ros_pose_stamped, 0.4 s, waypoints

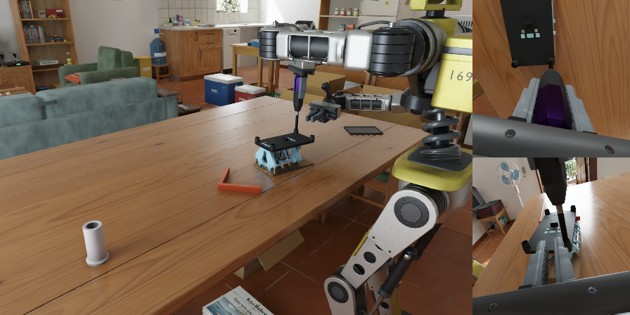R 423 -106 137, -2 99 -13, 100 2 0, 10. L 443 -46 235, 0 1 -100, 86 -51 0, 32. Base. Camera -271 1029 520, 63 -67 -38, -73 -69 1
right_pose: {position: {x: 0.4227, y: -0.1064, z: 0.1372}, orientation: {x: -0.526, y: -0.537, z: -0.462, w: 0.471}}
right_gripper: {position: 0.0097}
left_pose: {position: {x: 0.4426, y: -0.0455, z: 0.2346}, orientation: {x: -0.868, y: -0.496, z: -0.002, w: 0.002}}
left_gripper: {position: 0.0322}
base: {forward: 0.0000, left: 0.0000, turn_left: 0.000}

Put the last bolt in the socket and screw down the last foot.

right_pose: {position: {x: 0.4213, y: -0.1043, z: 0.1367}, orientation: {x: -0.525, y: -0.537, z: -0.462, w: 0.472}}
right_gripper: {position: 0.0092}
left_pose: {position: {x: 0.4420, y: -0.0457, z: 0.2320}, orientation: {x: -0.868, y: -0.497, z: -0.006, w: -0.002}}
left_gripper: {position: 0.0220}
base: {forward: -0.0006, left: 0.0001, turn_left: 0.000}
